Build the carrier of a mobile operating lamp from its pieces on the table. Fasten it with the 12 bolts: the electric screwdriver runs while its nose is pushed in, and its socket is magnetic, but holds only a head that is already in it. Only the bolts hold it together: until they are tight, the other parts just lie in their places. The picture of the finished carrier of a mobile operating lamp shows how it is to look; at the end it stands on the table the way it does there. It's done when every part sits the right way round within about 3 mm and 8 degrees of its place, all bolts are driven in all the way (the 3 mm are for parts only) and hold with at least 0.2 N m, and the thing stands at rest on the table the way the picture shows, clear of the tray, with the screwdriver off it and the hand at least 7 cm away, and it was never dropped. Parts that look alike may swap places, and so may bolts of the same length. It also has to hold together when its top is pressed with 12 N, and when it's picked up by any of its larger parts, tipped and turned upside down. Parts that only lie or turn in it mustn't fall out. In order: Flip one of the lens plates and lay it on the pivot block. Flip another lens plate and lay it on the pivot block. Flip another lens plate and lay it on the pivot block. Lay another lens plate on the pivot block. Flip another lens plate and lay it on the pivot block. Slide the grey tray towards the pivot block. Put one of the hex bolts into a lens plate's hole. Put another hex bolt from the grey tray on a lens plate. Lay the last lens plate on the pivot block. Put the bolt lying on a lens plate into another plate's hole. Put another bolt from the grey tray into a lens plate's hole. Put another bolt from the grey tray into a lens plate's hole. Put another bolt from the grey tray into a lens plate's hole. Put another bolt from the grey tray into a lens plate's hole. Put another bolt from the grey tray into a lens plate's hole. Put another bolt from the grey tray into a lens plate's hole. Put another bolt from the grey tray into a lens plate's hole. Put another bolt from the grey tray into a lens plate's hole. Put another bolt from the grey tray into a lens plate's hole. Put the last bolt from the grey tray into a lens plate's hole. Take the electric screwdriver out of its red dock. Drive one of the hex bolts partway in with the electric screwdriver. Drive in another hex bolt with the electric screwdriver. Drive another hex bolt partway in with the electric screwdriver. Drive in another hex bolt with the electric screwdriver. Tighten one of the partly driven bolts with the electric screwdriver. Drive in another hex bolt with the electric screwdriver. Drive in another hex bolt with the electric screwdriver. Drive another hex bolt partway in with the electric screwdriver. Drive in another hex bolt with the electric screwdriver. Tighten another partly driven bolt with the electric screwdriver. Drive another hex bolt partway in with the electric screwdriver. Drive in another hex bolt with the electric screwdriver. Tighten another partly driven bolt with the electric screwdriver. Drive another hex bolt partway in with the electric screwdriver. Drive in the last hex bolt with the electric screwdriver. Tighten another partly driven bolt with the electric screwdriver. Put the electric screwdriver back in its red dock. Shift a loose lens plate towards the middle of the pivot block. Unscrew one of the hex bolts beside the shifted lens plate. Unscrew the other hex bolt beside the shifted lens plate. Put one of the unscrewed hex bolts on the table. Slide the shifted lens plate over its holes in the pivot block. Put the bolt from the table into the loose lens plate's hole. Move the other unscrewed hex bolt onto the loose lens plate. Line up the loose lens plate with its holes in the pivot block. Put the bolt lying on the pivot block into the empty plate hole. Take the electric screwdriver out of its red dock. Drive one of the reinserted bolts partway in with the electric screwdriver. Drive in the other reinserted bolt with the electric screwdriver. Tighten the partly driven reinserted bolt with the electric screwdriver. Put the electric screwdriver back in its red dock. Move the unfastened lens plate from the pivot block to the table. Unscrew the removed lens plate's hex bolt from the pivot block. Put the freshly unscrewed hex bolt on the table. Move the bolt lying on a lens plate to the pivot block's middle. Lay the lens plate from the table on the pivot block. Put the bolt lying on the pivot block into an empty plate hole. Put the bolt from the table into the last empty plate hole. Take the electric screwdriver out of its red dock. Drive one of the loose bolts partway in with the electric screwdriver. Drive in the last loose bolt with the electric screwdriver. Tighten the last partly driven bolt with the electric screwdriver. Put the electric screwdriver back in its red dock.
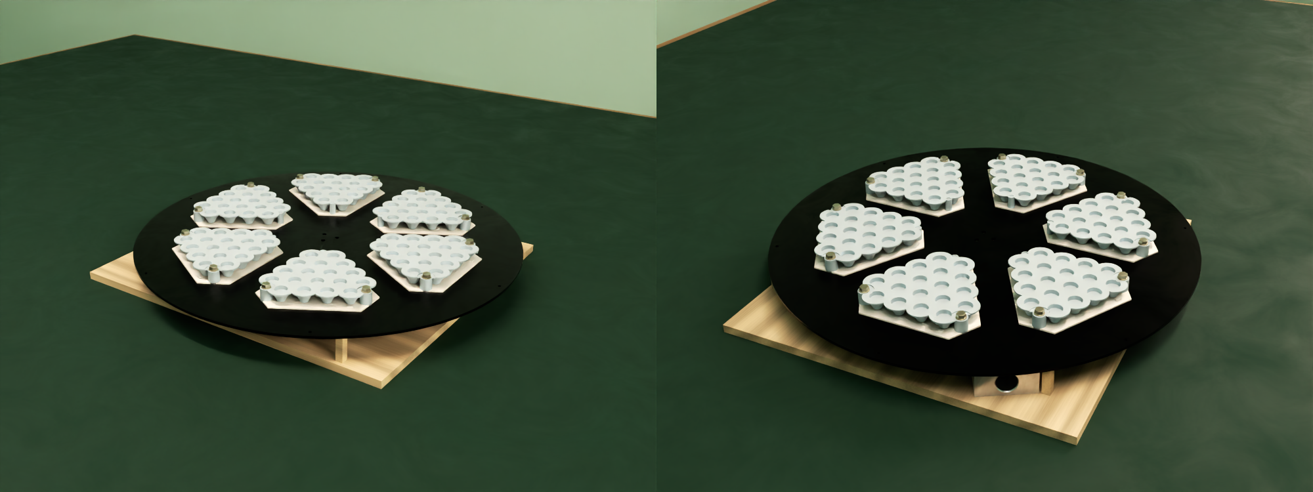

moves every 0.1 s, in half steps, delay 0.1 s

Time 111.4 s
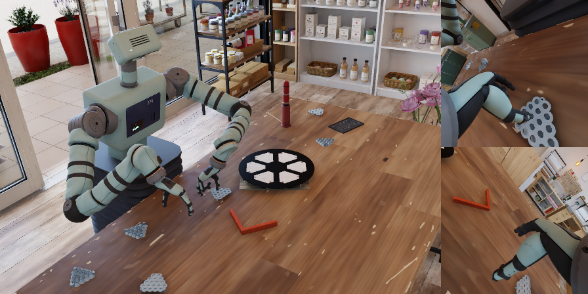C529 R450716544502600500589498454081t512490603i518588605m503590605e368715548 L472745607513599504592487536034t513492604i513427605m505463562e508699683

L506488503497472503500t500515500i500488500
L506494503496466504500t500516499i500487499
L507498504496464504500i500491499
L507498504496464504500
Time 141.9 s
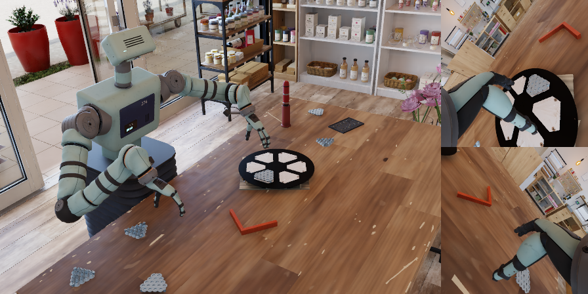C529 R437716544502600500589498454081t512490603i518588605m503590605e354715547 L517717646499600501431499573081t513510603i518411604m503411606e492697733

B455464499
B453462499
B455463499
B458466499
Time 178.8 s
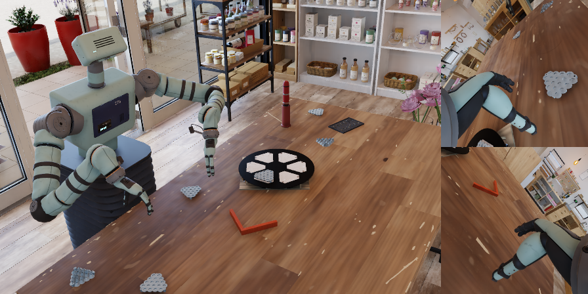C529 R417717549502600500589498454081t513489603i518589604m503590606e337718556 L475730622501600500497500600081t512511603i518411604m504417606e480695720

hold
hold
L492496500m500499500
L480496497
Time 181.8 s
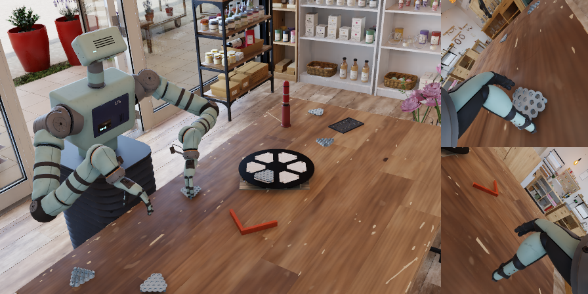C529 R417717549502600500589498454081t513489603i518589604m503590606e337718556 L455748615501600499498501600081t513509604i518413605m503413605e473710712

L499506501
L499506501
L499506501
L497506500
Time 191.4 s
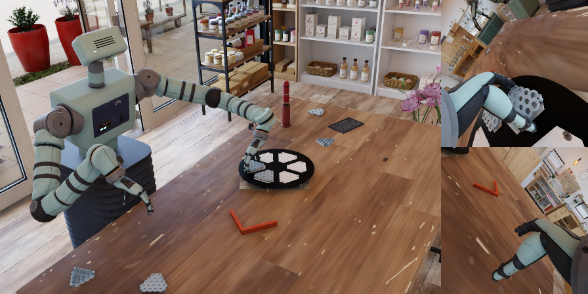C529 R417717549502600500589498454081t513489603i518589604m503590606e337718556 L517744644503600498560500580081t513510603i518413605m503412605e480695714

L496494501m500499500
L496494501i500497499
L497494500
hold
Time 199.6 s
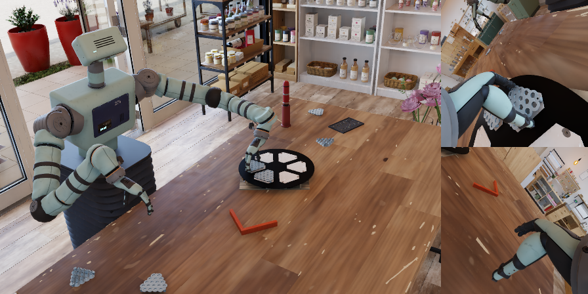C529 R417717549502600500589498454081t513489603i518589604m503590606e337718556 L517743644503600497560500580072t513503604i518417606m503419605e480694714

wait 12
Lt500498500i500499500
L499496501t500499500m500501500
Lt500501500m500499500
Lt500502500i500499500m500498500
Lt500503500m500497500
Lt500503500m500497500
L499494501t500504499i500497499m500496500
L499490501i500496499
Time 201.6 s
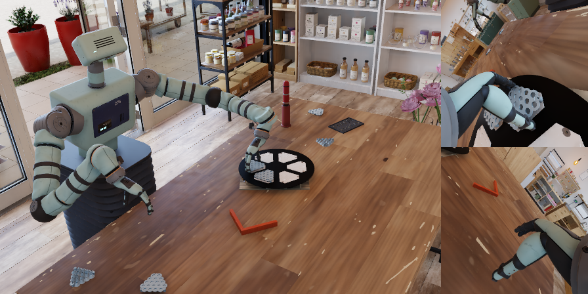C529 R417717549502600500589498454081t513489603i518589604m503590606e337718556 L518743644503600497560500580078t513507604i518417606m503415605e480694714

L497478500t500503499i500495499m501496500
L497462500
L496450501500494500500t500502500i500497499
L493450504501486501500m500499500
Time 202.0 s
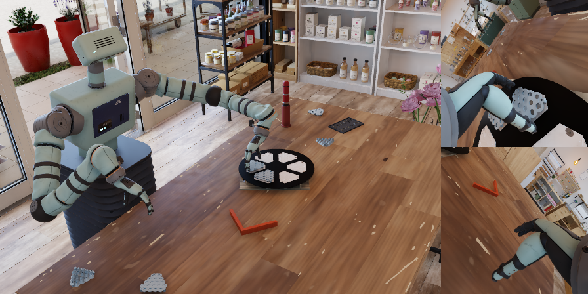C529 R417717549502600500589498454081t513489603i518589604m503590606e337718556 L518737644503600497559500581081t513510603i518413605m504411605e481691716

L487458504501478501500
L480470503500470500500
L474480505499466501500
L474484508500466503500
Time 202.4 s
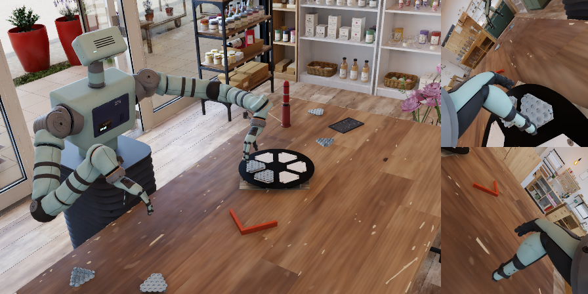C529 R417717549502600500589498454081t513489603i518589604m503590606e337718556 L515730645504600499542500591081t513510603i518411604m503411605e480688726

L476486507500464503500
L477486505499464501500
L477484505499464501500
L477482505499464501500
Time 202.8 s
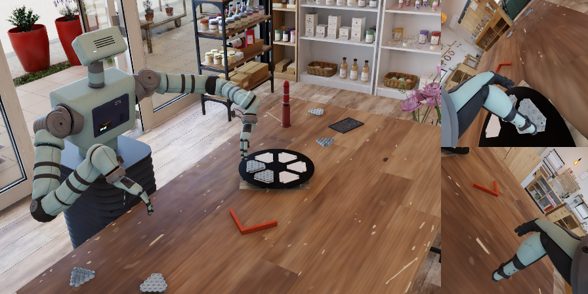C529 R417717549502600500589498454081t513489603i518589604m503590606e337718556 L510727646503600500516500599081t513511603i518411604m503411605e478685735

L477482505501466501500
L477482505501466501500
L479482504499464501500
L480482505499464501500
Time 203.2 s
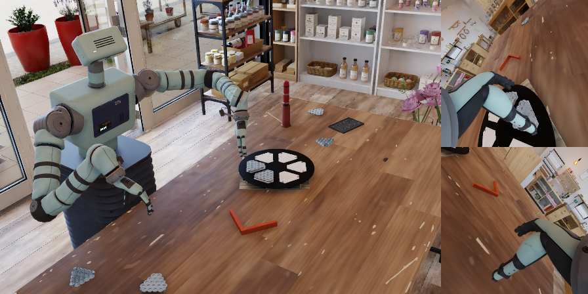C529 R417717549502600500589498454081t513489603i518589604m503590606e337718556 L506724648502600501488500599081t513511603i518411604m503411605e477679741

L479482507501464501500
L479482507501464501500
L479482507500464500500
L477484505500464500500
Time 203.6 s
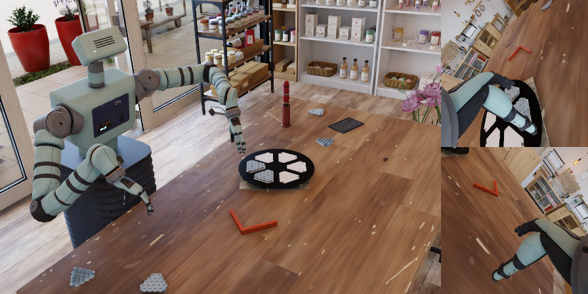C529 R417717549502600500589498454081t513489603i518589604m503590606e337718556 L502720649501600501461499592081t513511603i518411604m503411605e476674744

L479486504500464503500
L482484504500466503500
L484484504500472500500
L486488503500480500500
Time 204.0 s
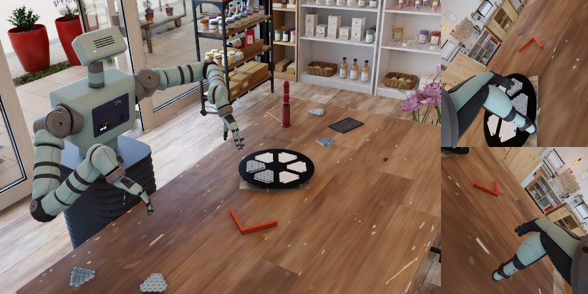C529 R417717549502600500589498454081t513489603i518589604m503590606e337718556 L498718651500600501438499578081t513511603i518411604m503411605e476672744

L490492501501488501500
hold
L499498501500498500500
hold
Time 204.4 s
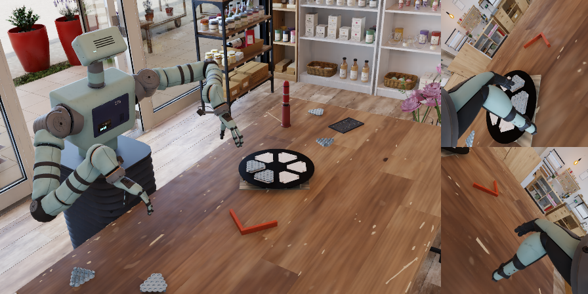C529 R417717549502600500589498454081t513489603i518589604m503590606e337718556 L497717651500600502432499573081t513511603i518411604m503411605e476672743

hold
hold
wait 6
L497498500e501522496
Le499550496
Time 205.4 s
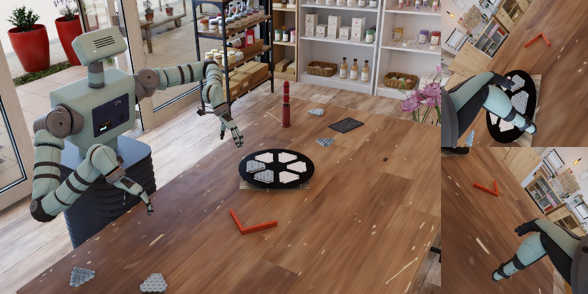C529 R417717549502600500589498454081t513489603i518589604m503590606e337718556 L497717651500600501432499573081t513511603i518411604m503411605e476673743

Le496568493
L499496501e493576487
Le490584482
Le488584476
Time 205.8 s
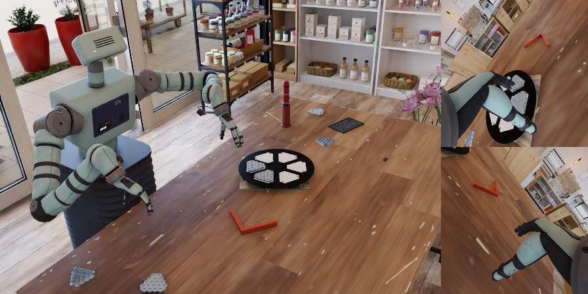C529 R417717549502600500589498454081t513489603i518589604m503590606e337718556 L497717651500600501432499573081t513511603i518411604m503411605e475689741

Le490560479
hold
hold
hold
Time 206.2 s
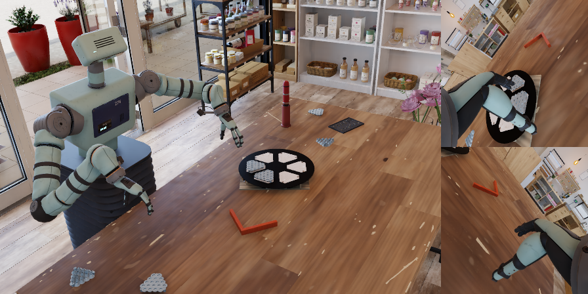C529 R417717549502600500589498454081t513489603i518589604m503590606e337718556 L497717651500600501431499573081t513511603i518411604m503411605e473697739

hold
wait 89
B500499500
B498494500
B495485500
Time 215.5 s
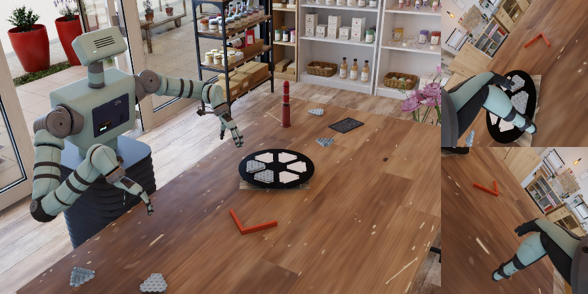C529 R417717549502600500589498454081t513489603i518589604m503590606e336718555 L497717651500600501431499573081t513511603i518411604m503411605e472697738

L493494499 B492476500
B489468501
B487460501
B484453500
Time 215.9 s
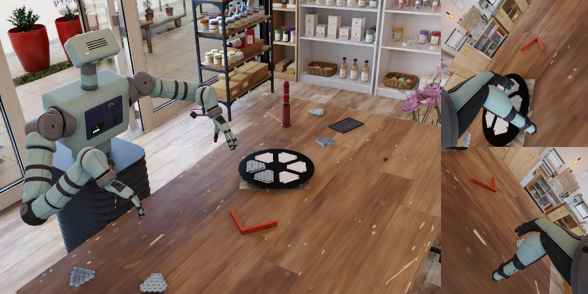C529 R406717542502600500589498454081t513489603i518589604m503590606e324719547 L487717644500600501431499573081t513511603i518411604m503411605e460697730

B482448500
B481443501
B480439501
B479437501
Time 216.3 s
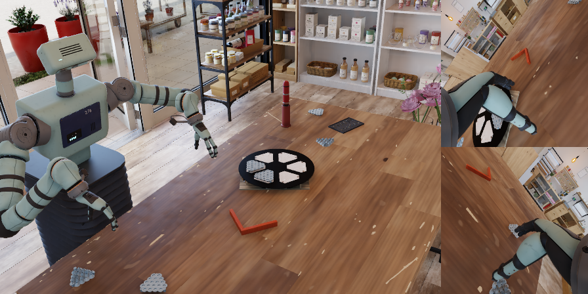C529 R386717528502600500589498454081t513489603i518589604m503590606e303718532 L466717630500600501431499573081t513511603i518411604m503411605e438697716

B479437501
B479437500
B479439500
B481443501
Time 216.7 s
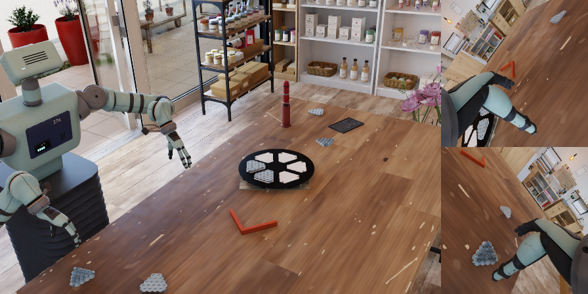C529 R361717511502600500589498454081t513489603i518589604m503590606e278718515 L441717613500600501431499572081t513511603i518411604m503411605e414697699

B483448501
B484453500
B487460500
B489468501
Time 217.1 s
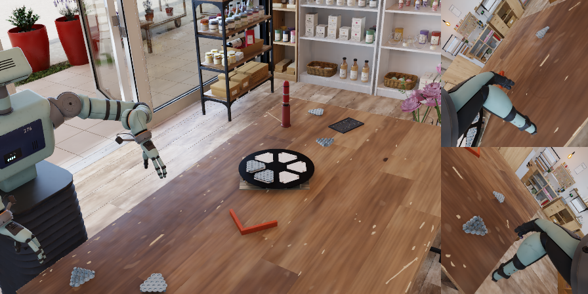C529 R342717497502600500589498455081t513489603i518589604m503590606e261718502 L421717599500600502431499572081t513511603i518411604m503411605e396697686

B492476501
B495485500
hold
hold
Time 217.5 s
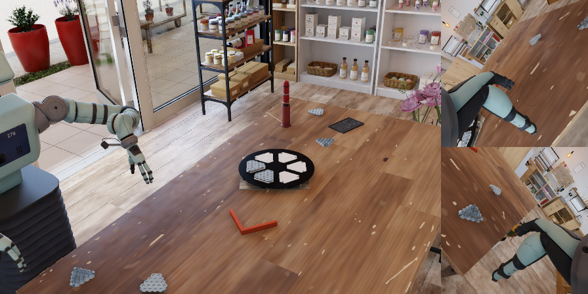C529 R334717492502600500589498455081t513489603i518589604m503590606e255718498 L413716594500600502431499572081t513511603i518411604m503411605e389697682

hold
hold
hold
hold
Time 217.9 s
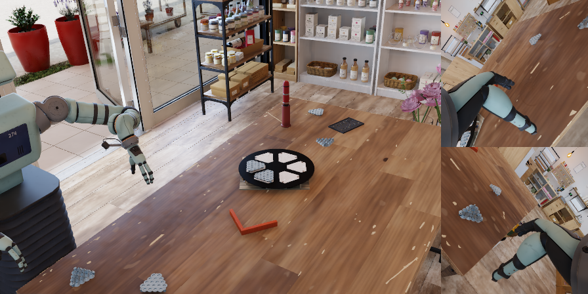C529 R335717493502600500589498455081t513489603i518589604m503590606e254718498 L414717595500600501431499572081t513511603i518411604m503411605e389697682

hold
hold
hold
hold
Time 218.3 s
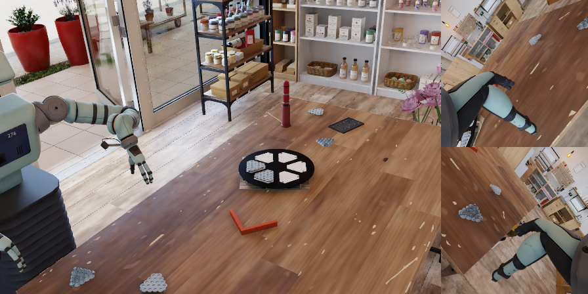C529 R334717492502600500589498455081t513489603i518589604m503590606e255718498 L414717594500600501431499572081t513511603i518411604m503411605e389697682

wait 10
Rm500499500
Ri499500500m500485499
Ri497500500m500462488
Ri496500500m501452468
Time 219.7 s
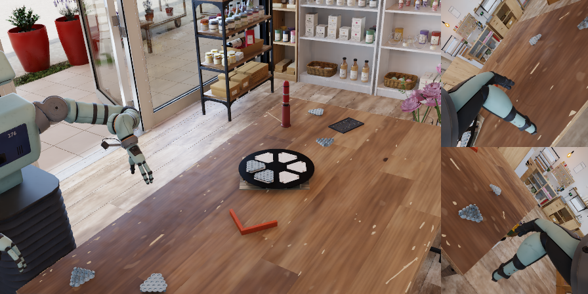C529 R334717492502600500589498455081t513489603i517589604m503581605e255718498 L414717594500600501431499572081t513511603i518411604m503411605e389697682

Ri496500500m502465462
Rm502483472
hold
Rm500498494
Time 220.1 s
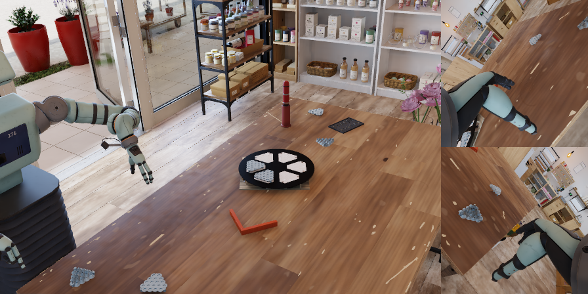C529 R334717492502600500589498455061t513489603i513589604m505538568e255718498 L414717594500600501431499572081t513511603i518411604m503411605e389697682

Rm500499495
hold
hold
hold
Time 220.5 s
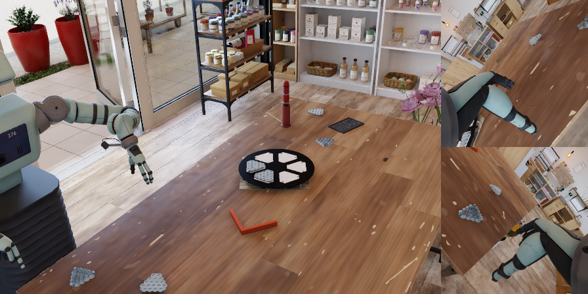C529 R334717492502600500589498455060t513489603i513588604m505536562e255718498 L414717594500600501431499572081t513511603i518411604m503411605e389697682

Rt500508501i500497501 L496498499
R500498503499498496500t500514501i500491501 L492500486500504500500
R501500507499494490500t500516501i500488501 L485504470500508500500
R504500513497488480500t500513500i500488500 L475506452500514500500
R506502514495484474500t500513500i500489500 L462508436500520500500
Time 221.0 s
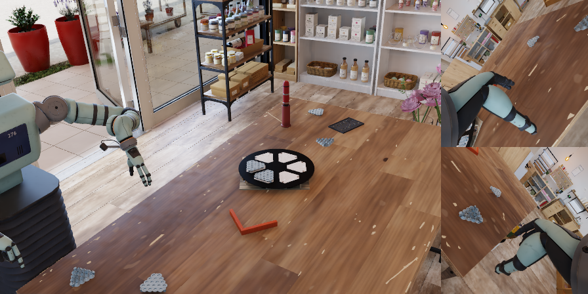C529 R335717493508600499590493458041t513503604i513578605m505536562e253723502 L412718590500600502434499575081t513511603i518411604m503411605e391699676

R507504516496484473500t500513500i500488500 L454512425499522499500
R507504518496484470500t500507500i500488500 L450514420499522499500e502534422
R508504520495482469500t500504500i500495500 L450514420497522500500
R508502517493482470500t500502500i500495500 L451514422499524501500
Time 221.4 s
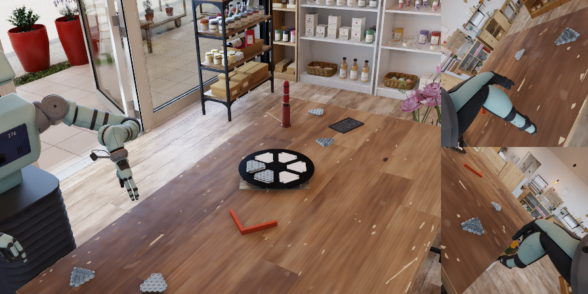C529 R337719497529596498591471470022t513516604i513564605m505536562e249732512 L402721572501600502447499585081t513511603i518411604m503411605e392705660

R510504516495484472500t500502500e490534552 L454514425500524500500
R510506516496482470500t500508499i501489498m500500499 L456514426499524499500
R508506517496482470500t502521494i503477493m500500498 L456514423497522500500
R510504518496482470500t499500500i500501500m500500501 L457516422497522500500
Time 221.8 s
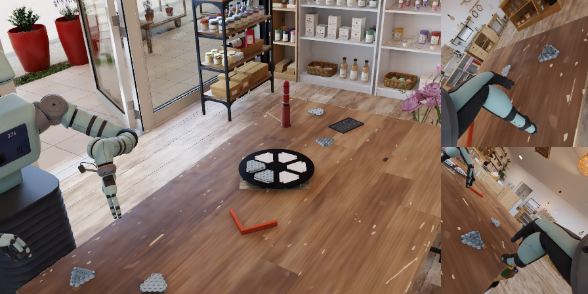C529 R340720500550587500586451484013t513520604i513557605m505536562e246739523 L392725554501600502464499593081t513511603i518411604m503411605e390708644

R511504517496482470500t500494501 L458522420497520500500
R513504519496484470500 L457526422497518500500
R515506521495484469500e505516540 L457528427497516500500
R520508523493482470500 L457530430499514499500
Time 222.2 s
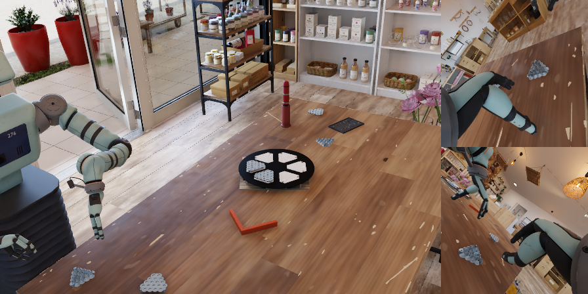C529 R343722504568573505573432496016t513519604i513560605m505536563e244742532 L382731536501600501478499598081t513511603i518411604m503411605e385710628

R518508524495484472500t500499500 L457532430499514499500
R515510521496486476500 L457534430497514500500
R511506517497488483500 L460536430497512500500
R507500513499492487500 L465534433497510500500
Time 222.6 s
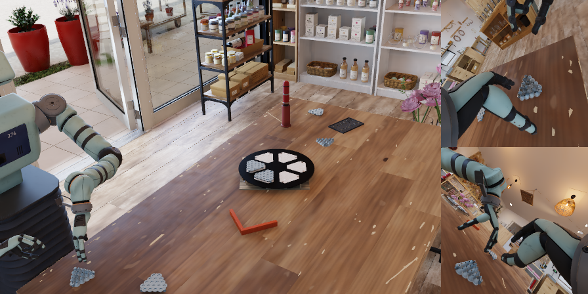C529 R348724508580559512559419506018t513518604i513560605m505536563e246744536 L373739520501600501489499599081t513511603i518411604m503411605e377710614

R504498507 L474524453497508500500
R501496504499500499500 L486512477497506500500
L496502493
L499498501
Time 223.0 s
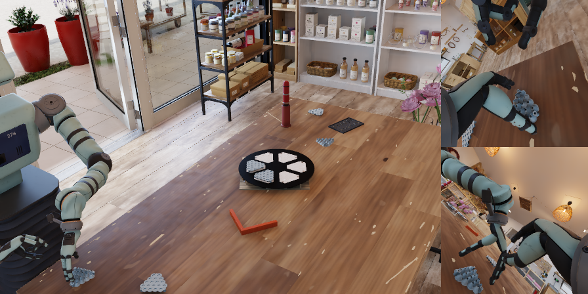C529 R348724509582555513555417508018t513518604i513560605m505536563e246745538 L368744510501600501495499600081t513511603i518411604m503411605e373710608

L500498503
hold
hold
hold
hold
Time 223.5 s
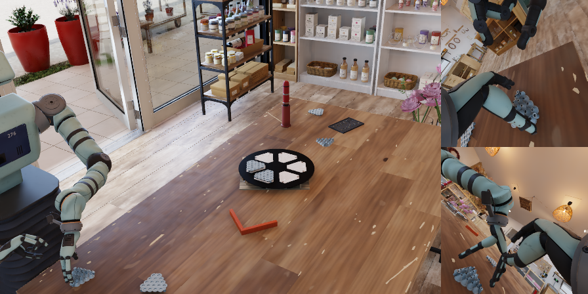C529 R348724510582555513555417508018t513518604i513560605m505536563e246745538 L368744510501600500495500600081t513511603i518411604m503411605e373710608

hold
Lt500498501i500502501m500502500
L500498503
L501500501
L500504500
L500506500
L500506500501500501500
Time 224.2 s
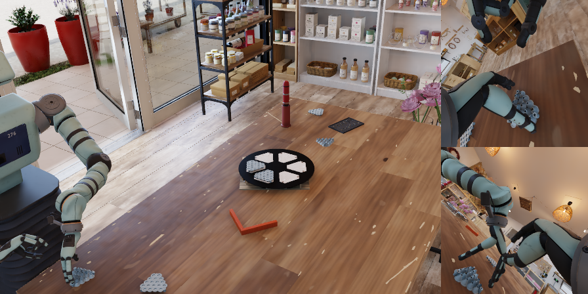C529 R348724509582556513555417508018t513518604i513560605m505536563e246745537 L368746510501600500495500600081t513509604i518413605m503412605e372710608

L500506500
L500508500
L499508501
L499508501
